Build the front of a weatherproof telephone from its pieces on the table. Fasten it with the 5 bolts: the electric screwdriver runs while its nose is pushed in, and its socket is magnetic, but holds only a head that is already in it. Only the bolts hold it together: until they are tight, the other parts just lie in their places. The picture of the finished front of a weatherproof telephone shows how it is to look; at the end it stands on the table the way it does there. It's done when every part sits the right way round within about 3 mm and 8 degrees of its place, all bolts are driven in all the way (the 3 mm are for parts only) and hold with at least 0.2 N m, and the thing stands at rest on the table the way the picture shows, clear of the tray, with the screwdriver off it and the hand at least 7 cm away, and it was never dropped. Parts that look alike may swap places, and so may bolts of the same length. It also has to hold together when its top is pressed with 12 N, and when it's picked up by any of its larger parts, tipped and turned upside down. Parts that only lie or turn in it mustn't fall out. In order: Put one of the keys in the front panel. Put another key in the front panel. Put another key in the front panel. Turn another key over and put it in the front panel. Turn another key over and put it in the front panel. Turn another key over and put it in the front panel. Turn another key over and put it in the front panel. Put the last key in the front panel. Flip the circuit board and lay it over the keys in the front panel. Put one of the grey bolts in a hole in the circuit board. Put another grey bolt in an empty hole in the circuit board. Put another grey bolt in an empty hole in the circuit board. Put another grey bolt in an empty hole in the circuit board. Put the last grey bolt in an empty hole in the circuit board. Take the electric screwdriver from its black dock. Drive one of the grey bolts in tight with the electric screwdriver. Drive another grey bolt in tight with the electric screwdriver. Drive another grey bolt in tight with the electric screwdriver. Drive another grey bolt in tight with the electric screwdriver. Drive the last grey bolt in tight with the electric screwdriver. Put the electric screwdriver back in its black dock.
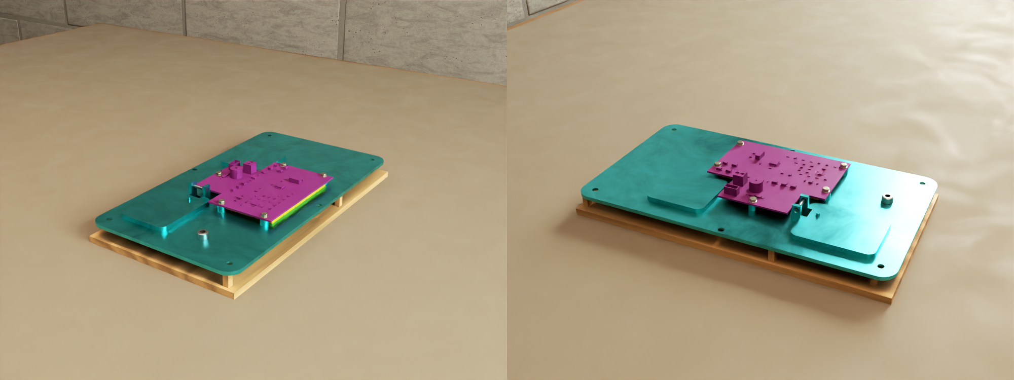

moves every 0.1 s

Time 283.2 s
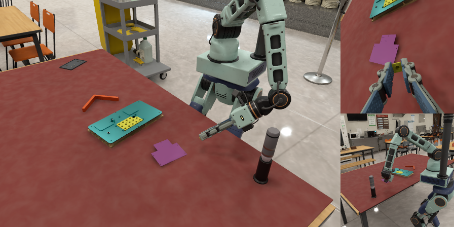C534 R531649438420560505537541584018e570529469

R477498515488511492500
R477499515488511492500
R477499515488511493500
R478499515489511493500
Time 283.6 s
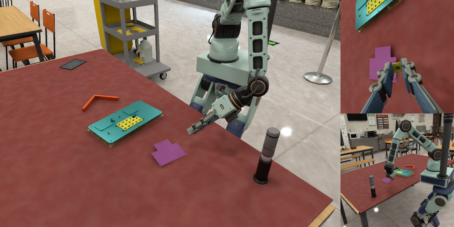C534 R521649445429570505554550567018e562520476

R478499515489512492500
R477498516490513492500
R478498516490513493500
R478498515491513493500
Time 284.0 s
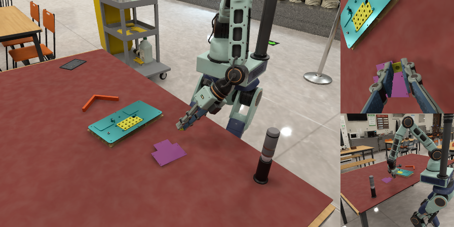C534 R511649452439579506572552547018e554513483

R478498514491513493500
R476498515491514493500e479491519
R475498516492514493500
R475498515493514493500
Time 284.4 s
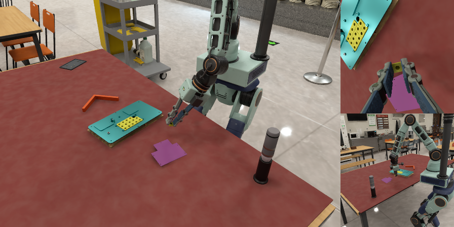C534 R501648458449586507584548524018e546509491

R476498515493514493500
R476498515493514493500
R477498515494515493500
R477498515495515492500
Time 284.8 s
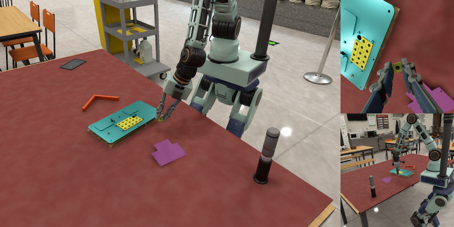C534 R490647465461592508592540499018e537507499

R477498515495515492500
R477498515495515493500
R478499514495515493500
R478499514495515492500
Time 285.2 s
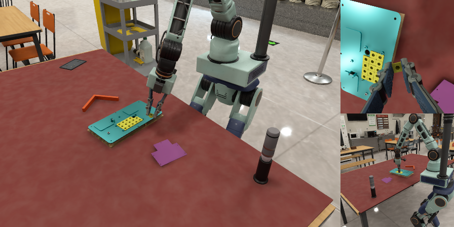C534 R480646471473596508593528475018e526507506

R477499514495515492500
R477499514495515493500
R476499515496516493500
R477499515496516493500
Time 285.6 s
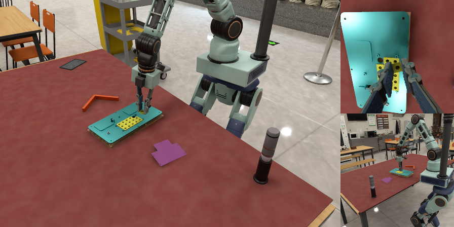C534 R470645477487599506586515452018e516509514

R479501515495515493500
R480507514495514493500
R483512512496511494500
R490517507498506497500
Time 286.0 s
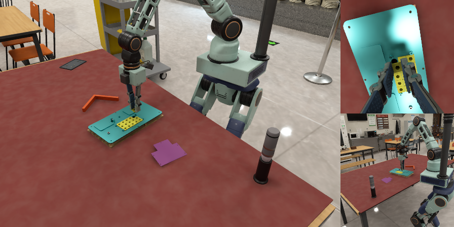C534 R461648483498600501575502434018e506514521

R496517504499503500500
R499510501
R500502500500500500500
hold
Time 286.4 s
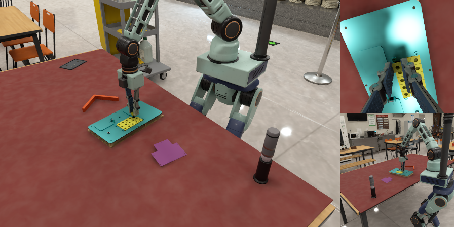C534 R460653484499600500574501432018e504516520

hold
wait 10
R500501500
R499503500
R499504500
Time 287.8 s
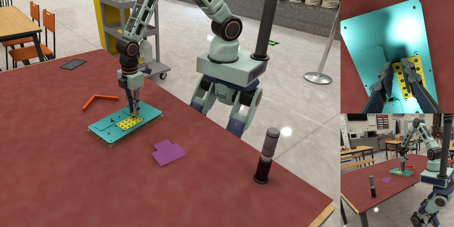C534 R460653484499600501574501432018e503517520

R500504499
R500504499
R500504500
R500504501
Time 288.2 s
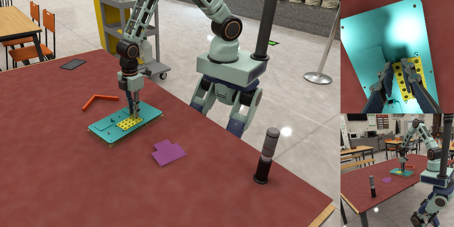C534 R460655484499600500574501433018e502518520

R500504501
R500505500
R500500500
hold
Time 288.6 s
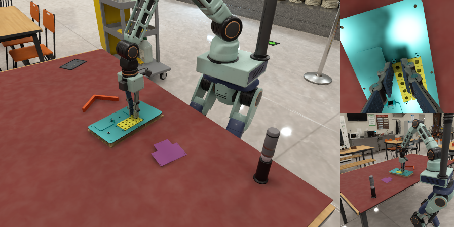C534 R460656484499600500574501432018e502518520

hold
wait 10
R500500500500500500515
R500500500500500500505
hold
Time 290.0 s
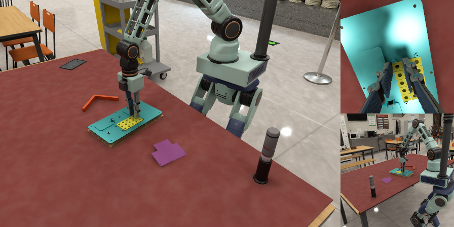C534 R460656484499600500574501433023e502518520

hold
R500499500
R499493501
R499486501
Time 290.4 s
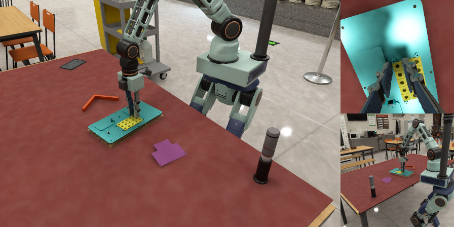C534 R460654484499600501574501433024e503517520

R500484500
R501488500
R500494500
hold
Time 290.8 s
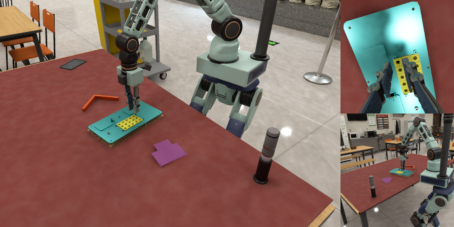C534 R460649484499600500574501432024e505514521

hold
R500500500
hold
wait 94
R501497498500502499500
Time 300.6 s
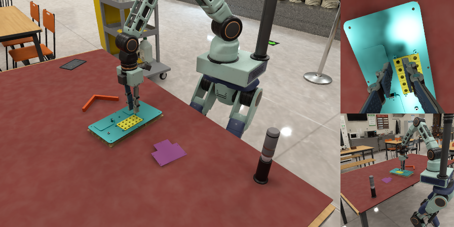C534 R460649484499600500574501432024e505514521

R503492496500505499500
R505491493499509498500
R507494489498514497500
R508497487497516496500
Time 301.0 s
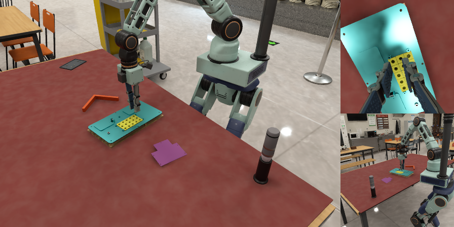C534 R462646481502600499564498423024e507513521

R509498487497517496500
R510498487498517496500
R510499486498517496500
R510499486497517497500
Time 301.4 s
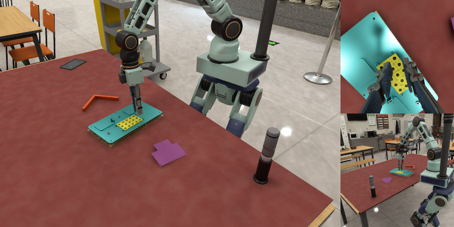C534 R466645474507600494541492409023e507513519

R510499488497517497500
R510498487498517496500
R509499486498517495540
R509499486498516495540
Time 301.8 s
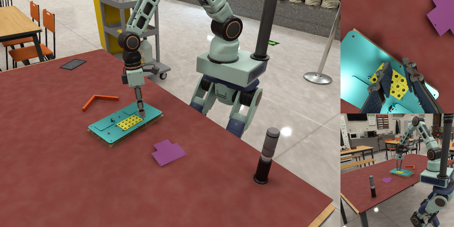C534 R470645468510599488515487402024e509513518

R510499487498516495540
R511498487498517495540
R510497488498517495528
R509497488498517495500
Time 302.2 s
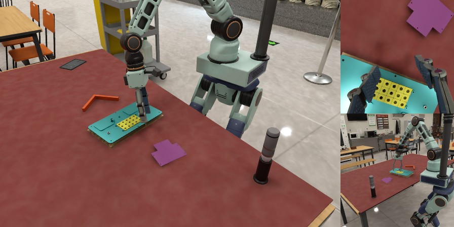C534 R474644463514598483489484402081e510512516

R509497487499516494500
R509497486499516494500
R510498486499516494500
R510499487499517494500
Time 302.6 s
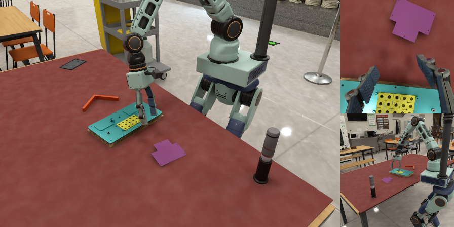C534 R478642456517596477463485408080e511512515

R509500487499516493500
R509499486499516493500
R510499486499516493500
R511499487499516493500
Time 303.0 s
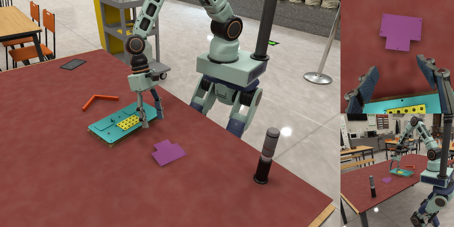C534 R482642450521594471440489421080e511513513

R510499487499516493500
R510499486499516493500
R511500486499515493500
R509505490499512495500
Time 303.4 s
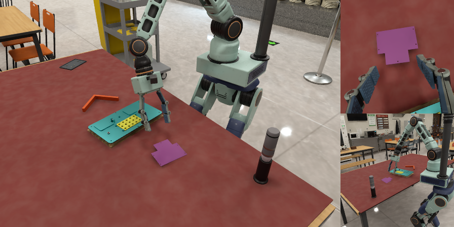C534 R486642445523591465422496438080e512513512

R505511494500507497500
R502511497500503499500
R500505498
hold
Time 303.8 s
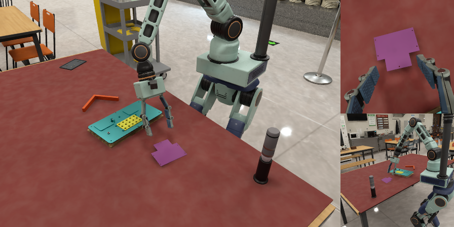C534 R488646443523590463418498443080e511515510

hold
hold
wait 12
R500507500
R499518500500501499500
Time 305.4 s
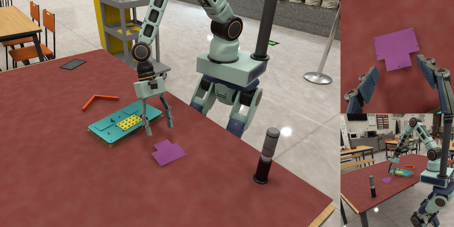C534 R488647443523590463418497443080e510515510

R498526501
R498528501500501500500e481517499
R500522501
R500515501
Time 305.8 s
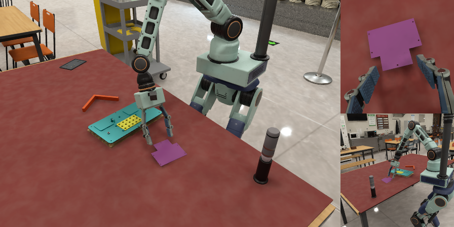C534 R487658443523590463417498444080e503522509

R500509500
R500505500
R499502500
hold
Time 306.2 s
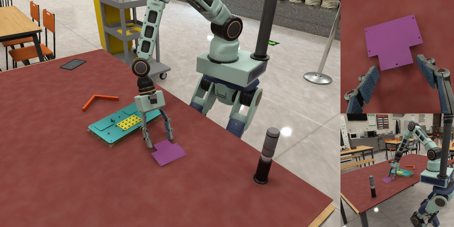C534 R487660443523590463417498444080e501524508

R500500500500500500481
hold
hold
hold
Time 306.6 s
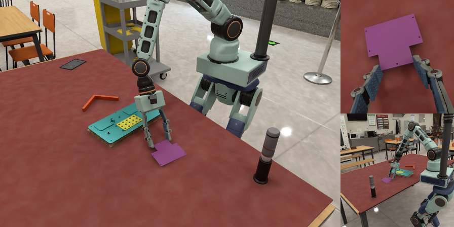C534 R487660443523590463417498444065e501524508

hold
hold
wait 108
R500495500
R500483501
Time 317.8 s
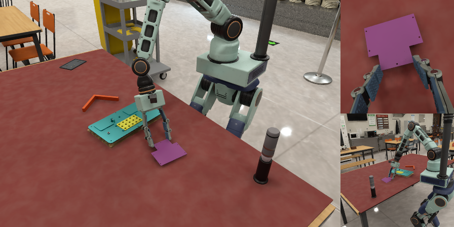C534 R487659443523590463417498444065e501524509

R501472500499498502500
R502465496497495504500
R501469492495492507500
R500481490494489509500
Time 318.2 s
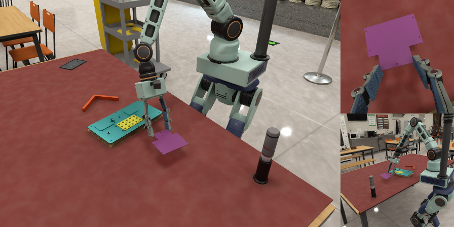C534 R488645441518590460423488437065e509515513

R500492489493488510500
R500497488493488510500
R501498488492488510500
R500498488492487510500
